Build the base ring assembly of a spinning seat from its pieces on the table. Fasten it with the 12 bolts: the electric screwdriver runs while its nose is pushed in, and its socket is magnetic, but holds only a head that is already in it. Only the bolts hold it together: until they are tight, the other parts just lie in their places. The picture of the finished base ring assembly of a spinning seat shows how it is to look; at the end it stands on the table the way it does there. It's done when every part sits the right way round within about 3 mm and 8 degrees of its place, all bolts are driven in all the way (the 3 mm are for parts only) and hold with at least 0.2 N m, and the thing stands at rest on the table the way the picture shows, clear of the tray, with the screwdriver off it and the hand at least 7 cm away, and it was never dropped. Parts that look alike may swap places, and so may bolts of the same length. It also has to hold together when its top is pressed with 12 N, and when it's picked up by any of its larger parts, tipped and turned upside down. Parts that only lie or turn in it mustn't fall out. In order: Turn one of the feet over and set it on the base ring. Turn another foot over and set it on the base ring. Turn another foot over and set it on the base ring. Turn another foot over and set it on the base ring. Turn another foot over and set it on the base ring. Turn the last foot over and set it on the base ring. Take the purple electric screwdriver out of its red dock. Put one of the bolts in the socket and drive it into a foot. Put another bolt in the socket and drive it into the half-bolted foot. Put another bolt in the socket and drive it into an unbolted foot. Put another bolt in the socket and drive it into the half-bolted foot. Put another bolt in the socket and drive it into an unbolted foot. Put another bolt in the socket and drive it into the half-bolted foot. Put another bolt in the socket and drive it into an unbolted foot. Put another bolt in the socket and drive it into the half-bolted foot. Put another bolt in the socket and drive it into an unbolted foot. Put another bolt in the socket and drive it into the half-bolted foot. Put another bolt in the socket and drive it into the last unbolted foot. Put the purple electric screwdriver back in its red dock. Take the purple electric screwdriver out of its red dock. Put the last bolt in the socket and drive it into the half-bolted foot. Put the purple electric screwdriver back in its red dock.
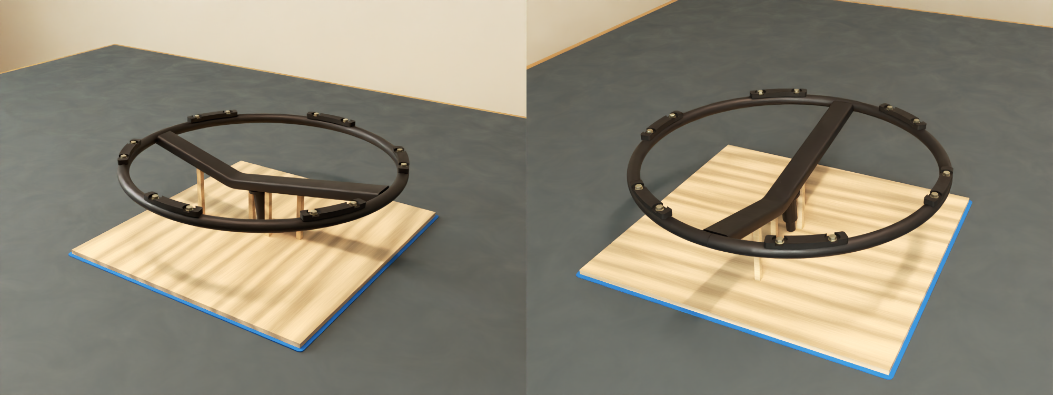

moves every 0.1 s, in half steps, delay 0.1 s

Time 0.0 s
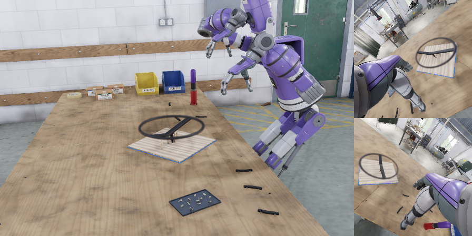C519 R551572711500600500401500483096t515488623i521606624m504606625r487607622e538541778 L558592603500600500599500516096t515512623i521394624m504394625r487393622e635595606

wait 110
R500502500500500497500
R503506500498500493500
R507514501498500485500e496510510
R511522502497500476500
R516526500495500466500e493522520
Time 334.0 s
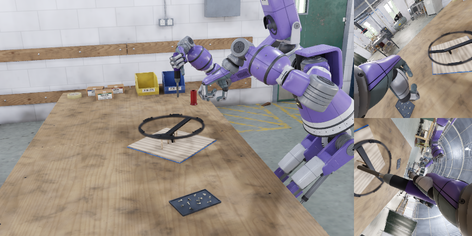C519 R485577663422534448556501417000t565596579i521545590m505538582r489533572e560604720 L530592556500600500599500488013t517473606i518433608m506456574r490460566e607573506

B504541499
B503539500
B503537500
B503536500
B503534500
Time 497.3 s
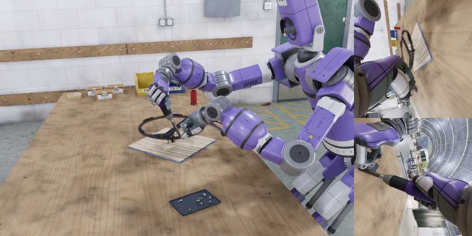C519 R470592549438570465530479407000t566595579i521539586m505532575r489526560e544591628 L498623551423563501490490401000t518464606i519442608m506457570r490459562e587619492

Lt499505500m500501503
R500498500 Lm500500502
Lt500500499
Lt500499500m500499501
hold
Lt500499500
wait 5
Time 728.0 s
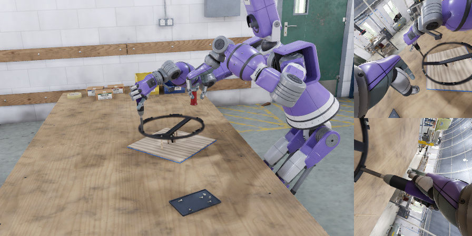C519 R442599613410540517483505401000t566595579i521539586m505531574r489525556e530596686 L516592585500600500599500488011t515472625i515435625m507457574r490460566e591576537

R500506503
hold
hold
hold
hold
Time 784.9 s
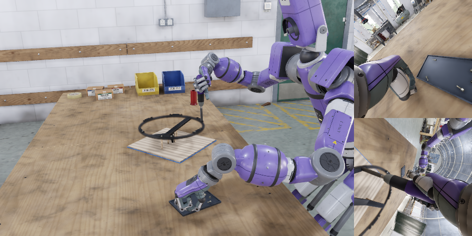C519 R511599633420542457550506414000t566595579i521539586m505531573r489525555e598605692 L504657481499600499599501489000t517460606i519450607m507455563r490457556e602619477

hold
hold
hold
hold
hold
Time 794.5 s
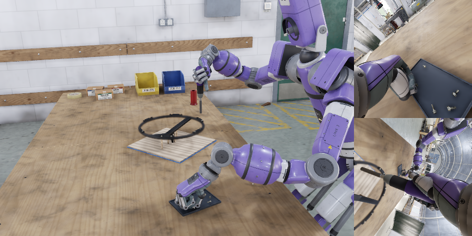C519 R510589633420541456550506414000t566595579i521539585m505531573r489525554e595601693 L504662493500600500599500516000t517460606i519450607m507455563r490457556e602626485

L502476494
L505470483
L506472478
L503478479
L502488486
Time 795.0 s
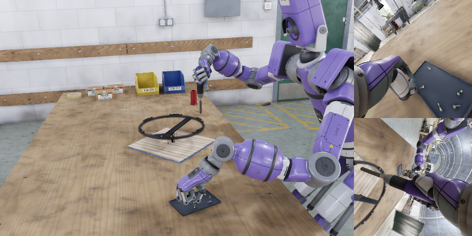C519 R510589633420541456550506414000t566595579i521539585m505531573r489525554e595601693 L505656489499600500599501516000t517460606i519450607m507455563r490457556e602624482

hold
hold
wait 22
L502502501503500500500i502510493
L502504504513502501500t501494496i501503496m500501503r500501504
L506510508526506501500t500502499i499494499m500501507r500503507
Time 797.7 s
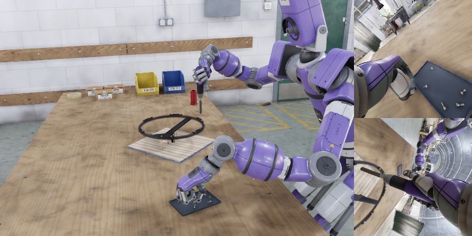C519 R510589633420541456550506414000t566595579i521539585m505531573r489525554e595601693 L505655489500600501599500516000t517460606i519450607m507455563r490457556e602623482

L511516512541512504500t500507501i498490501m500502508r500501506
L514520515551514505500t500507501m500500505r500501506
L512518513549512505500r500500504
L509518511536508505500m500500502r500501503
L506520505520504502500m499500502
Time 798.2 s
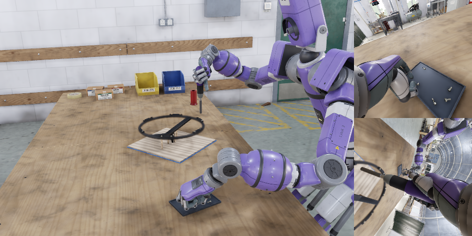C519 R510589633420541456550506414000t566595579i521539585m505531573r489525554e595601693 L508659494498593537600499506002t517466606i518440608m507456571r490459565e607626481

L503516503507502501500m499500502
Lm500500502
hold
hold
hold
hold
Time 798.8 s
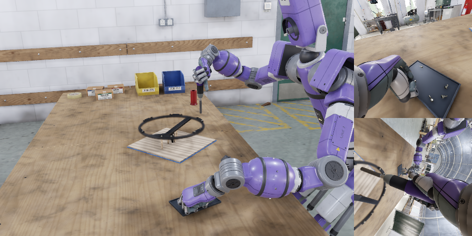C519 R510589633420541456550506414000t566595579i521539585m505531573r489525554e595601693 L509662494498591542600500505003t517466606i518439608m507457574r490460566e607627482

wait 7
L500502500
hold
L500504500
L502504501
hold
L500500500
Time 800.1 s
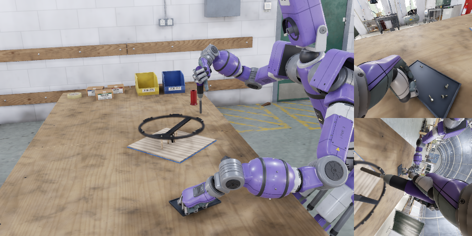C519 R510589633420541456550506414000t566595579i521539585m505531573r489525554e595601693 L509662494498591542600500505003t518466606i518440608m507457574r490460566e607627482

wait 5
L501500498
hold
L501502498t500501501
hold
L502502501t500496501i501505500
Lt500496500
Li501506500
Lt499498500i500505500
Li500505500
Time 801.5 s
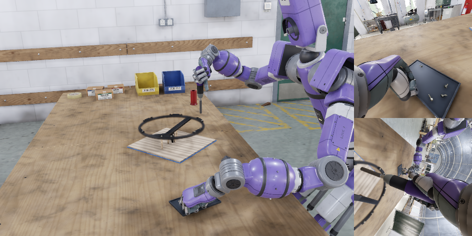C519 R510589633420541456550506414000t566595579i521539585m505531573r489525554e595601693 L509663494498591542600500505000t518463607i519445608m507457574r490460566e607627482

Lt499498500
Lt499496500
Li500501499
Lt500498498i501503497
Lt501495496i502508495m500500498r500499498
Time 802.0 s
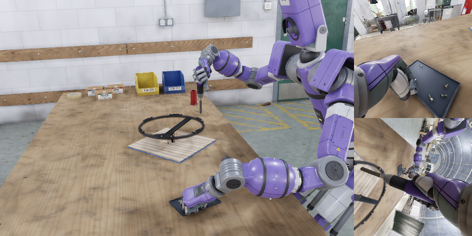C519 R510589633420541456550506414000t566595579i521539585m505531573r489525554e595601693 L509662494498591542600500505000t518460607i519448609m507457574r490460566e607627482

Lt501491493i502512492m500500497r500500497
Lt501489493i501513492m500500497
Lt501488493m500500497r500500497
Lt502488493m500500497r500500497
Li502512491m500500497
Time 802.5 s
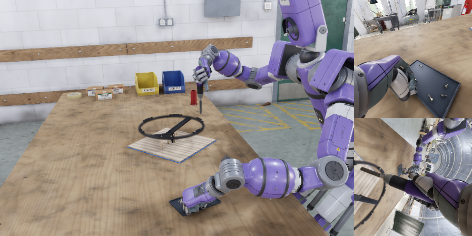C519 R510589633420541456550506414000t566595579i521539585m505531573r489525554e595601693 L509663494498591542600500505000t517461606i520449609m507457571r490460563e607627482

Lm500500497r500499497
Lm500500497
Lm500500497r500499497
Lm500500497
L500498500m500499498r500499498
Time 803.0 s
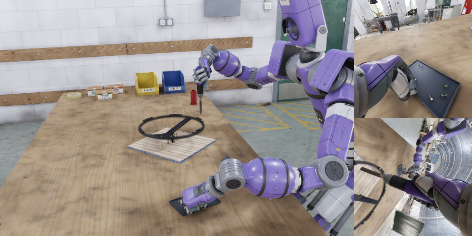C519 R510589633420541456550506414000t566595579i521539585m505531573r489525554e595601693 L509663494498591542600500505000t517461606i519449608m507457565r490458558e607627482

L498492499m500499498
L498488499r500499499
L500486500m500499499r500499499
L502486501
L500486500
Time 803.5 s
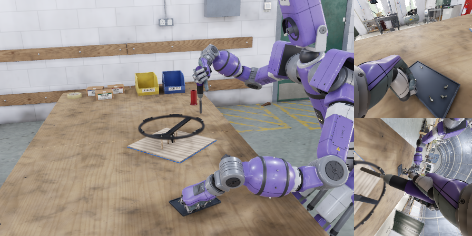C519 R510589633420541456550506414000t566595579i521539585m505531573r489525554e595601693 L509660494498591542600500505000t517461606i519449608m507455563r490457556e607626481

hold
L501496498
hold
hold
L500500500
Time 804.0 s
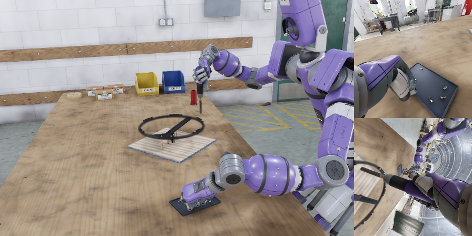C519 R510589633420541456550506414000t566595579i521539585m505531573r489525554e595601693 L509659494498591542600500505000t517461606i519449608m507455563r490457555e607626481

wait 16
Lt503488492
hold
Lt503488493
hold
hold
hold
hold
hold
hold
hold
hold
hold
hold
hold
R498498490 L500490500
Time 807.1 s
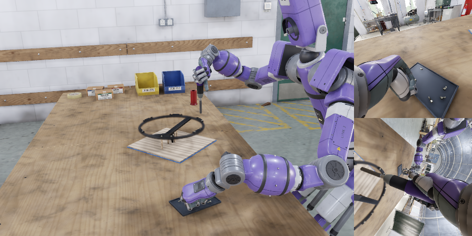C519 R510589633420541456550506414000t566595579i521539585m505531573r489525554e595601693 L509659494498591542600500505000t518461606i519449608m507455563r490457555e607626481

R496496478500502497500 L500478500
R490492451501502493500 L506458502513504501500
R484490427499502489500 L516444506531508498500
R478488406498504487500 L522438506549512498500
R475488395499506486500 L527440505562516499500
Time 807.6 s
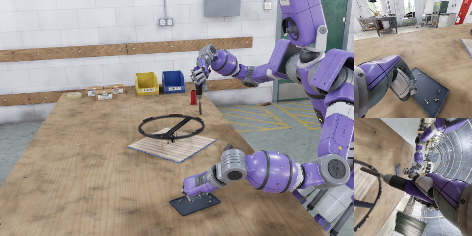C519 R507588619422545457549502413000t566595579i521539585m505531573r489525554e587598691 L512648496501581558600499500000t518461606i519449608m507455563r490457555e607624479

R473484391499504486500 L532444506568518498500
R472482396498504487500 L534448506568518498500
R473484394498504487500 L535450512568518496500
R472486393499504486500 L531456522568520493500
R473486394499504486500 L528466538564522487500
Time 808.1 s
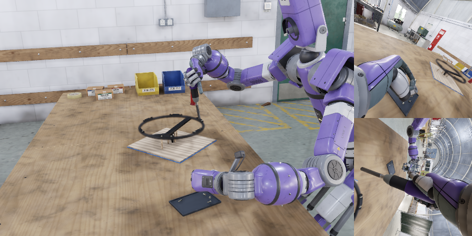C519 R500585592426554460545496411000t566595579i521539585m505531573r489525554e565598674 L520633500515534593599501484000t518461606i519449608m507455563r490457555e603624482

R472484396499506486500 L525478554563524480500
R474482397498506487500 L518488564559524472500
R473482394498506487500 L513494570553526467500
R476482391498504485500 L500492567548522457500
R479482391498504485500 L487486558541518448500
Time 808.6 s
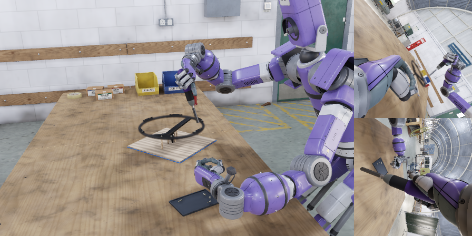C519 R493581565431562463540490409000t566595579i521539585m505531573r489525554e550594652 L525627516535479591592489462000t518461606i519449608m507455563r490457555e598629493

R476480391498504487500 L474478544530512441500
R470482391498506487500 L467468535522506439500
R469484390498506487500 L469470523514502448500
R471486387499506486500 L478478516509502463500
R475488393498504487500 L489488506504500480500
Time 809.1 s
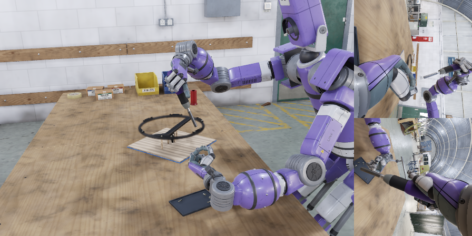C519 R485577538437569465534484407000t566595579i521539585m505531573r489525554e543585626 L518619524523448582577458452000t518461606i519449608m507455563r490457555e597631497

R480494402498504487500 L496496502
R489508424498504490500
R504524453 L500500500500500500500
R513532479
R515528492
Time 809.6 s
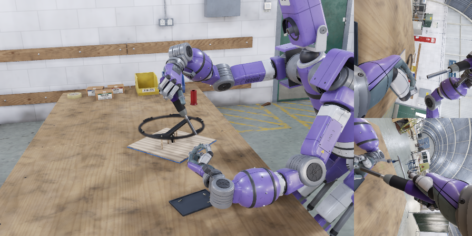C519 R484581521440572465531481407000t566595579i521539585m505531573r489525554e543582611 L517619524521447582576456452000t518461606i519449608m507455563r490457555e597631497

R510516498
R506506500
hold
R502500501500500497500
hold
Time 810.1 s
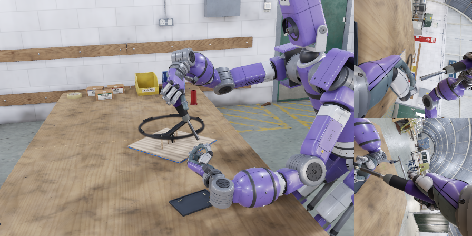C519 R485583521440572465531481407000t566595579i521539585m505531573r489525554e543584612 L517618524521447582576456452000t518461606i519449608m507455563r490457555e597631497

R500498500
hold
hold
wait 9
L497494497501500498500
L493488496
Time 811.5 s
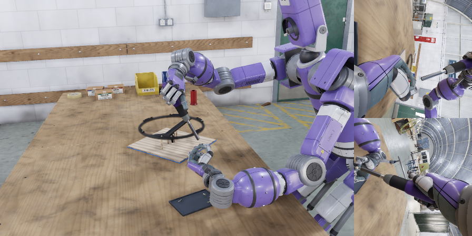C519 R485583521441573465531480407000t566595579i521539585m505531573r489525554e543584612 L517618524521447582576456452000t518461606i519449608m507455563r490457555e597631497

L493486496
L496486499
L497488500
L497490500
L497494500
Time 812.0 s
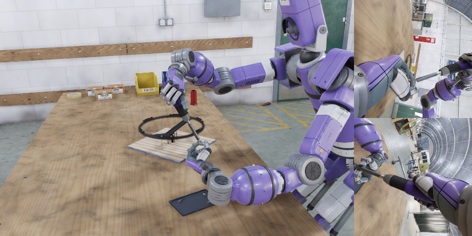C519 R485583521441572465531480407000t566595579i521539585m505531573r489525554e543584612 L516615523521447582575456452000t518461606i519449608m507455563r490457555e595630497

hold
L500498500
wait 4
L500498503
L502498504
L502498504497494500500
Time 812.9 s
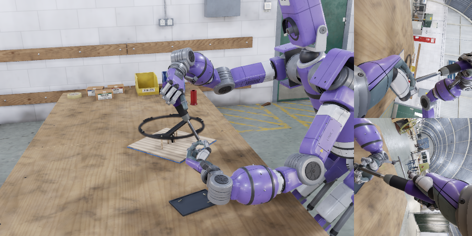C519 R485583521441573465531480407000t565595579i521539585m505531572r489525554e543584612 L516615524521446582575456452000t518461606i519449608m507455563r490457555e596630497

L502498501493486502500
L501500498487478502500
L500500500485474502500
L500498500485472502500
L501498498487472502500
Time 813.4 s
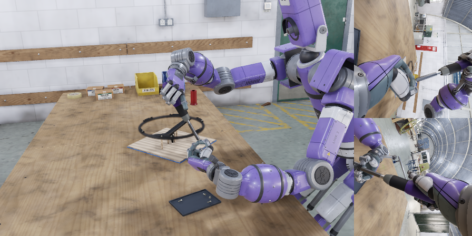C519 R485583521441573465531481407000t565595579i521539585m505531572r489525554e543584612 L515615524506456589584453471000t518461606i519449608m507455563r490457555e605635496

L503498500487474502500
L503498500490480502500
L500498500493488502500
L500500500
hold
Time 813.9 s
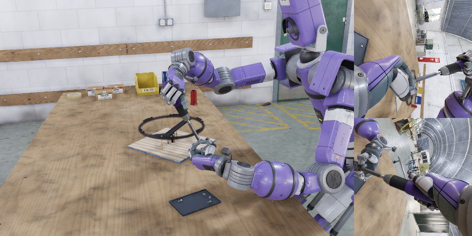C519 R485583521441573465531480407000t565595579i521539585m505531572r489525554e543584612 L515615524493463592588453488000t518461606i519449608m507455563r490457555e612638496

hold
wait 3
L499500502499498502500
L499498502494488500500
L500498503490480502500
L503496500486474504500
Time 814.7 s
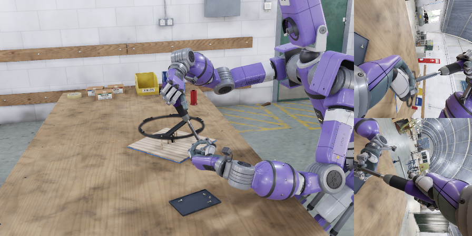C519 R485583521441572465531480407000t565595579i521539585m505531572r489525554e543584612 L515615524488465593588453494000t518461606i519449608m507455563r490457555e615639496

L503498500485472502500
L503500500485472502500
L503500500486474504500
L501502498489478504500
L500500500493484502500
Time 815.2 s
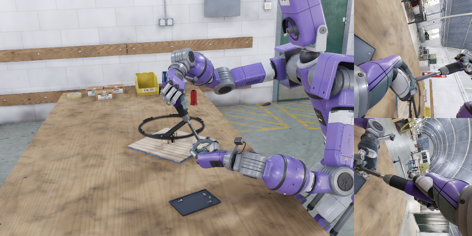C519 R485583521441573465531480407000t565595579i521539585m505531572r489525554e543584612 L515615524467476591588457520000t518461606i519449608m507455563r490457555e623642497

hold
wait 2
Lt502487492
hold
hold
L500500500497496500500
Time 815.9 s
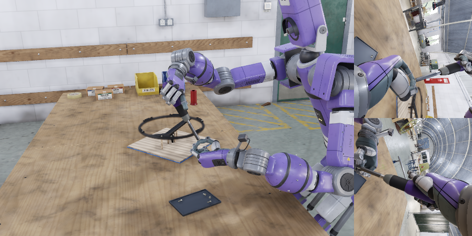C519 R485583521441572465531480407000t565595579i521539585m505531572r489525554e543584612 L514616524463478590587458525000t518461606i519449608m507455563r490457555e624642498

L502500501492486501500
L502500504489478501500
L502498504486474504500
L502498501486472504500
L500498500485472502500
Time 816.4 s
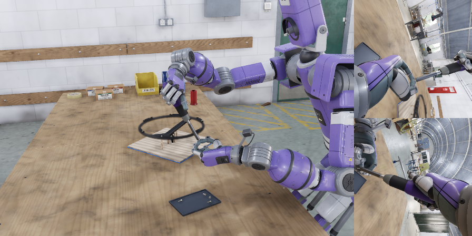C519 R485583521441572465531481407000t566595579i521539585m505531572r489525554e543584612 L514616524450484585583462542000t518461606i519449608m507455563r490457555e628643500

L500498500486476501500
L501498498489488498500
L500498497487500494500
L500496497485510490500
L498496499485514487500
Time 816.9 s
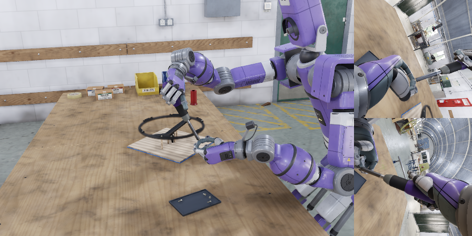C519 R485583521441572465531480407000t566595579i521539585m505531572r489525554e543584612 L514616523441498581577467555000t518461606i519449608m507455563r490457555e628645504

L500496497485514487500
L500496497484510488500i503511492
L501498498485508490500
L500498500490504494500
L500498500495502496500
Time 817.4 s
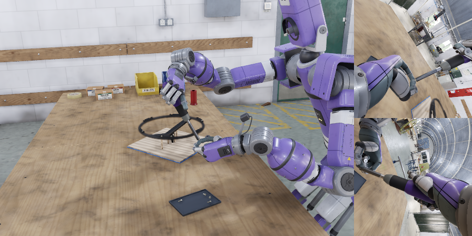C519 R485583521441573465531480407000t565595579i521539585m505531572r489525554e543584612 L514616523448513584578466553000t518461606i519449608m507455563r490457555e624641495

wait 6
R500498500
hold
hold
R502496501
hold
R499496502
hold
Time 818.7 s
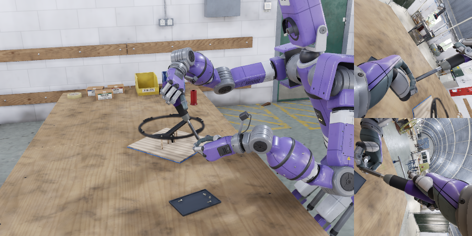C519 R485583521441573465531480407000t565595579i521539585m505531572r489525554e543583612 L514616523448514585578466553000t518461606i519449608m507455563r490457555e623640495

R499496502 Lt501487492
R499496502
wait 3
R502498501
hold
hold
